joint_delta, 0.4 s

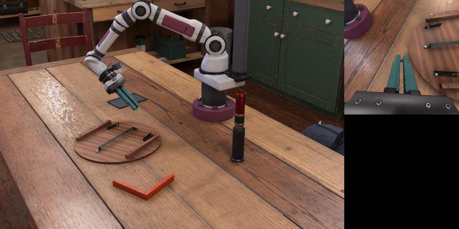R joints 33 59 82 -14 103 0, 299 -106 823, -40 64 -66, 91 35 -22, 6. Camera 964 1347 1509, -45 -79 -41, -86 50 -2

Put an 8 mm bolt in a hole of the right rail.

R357371642465281745494
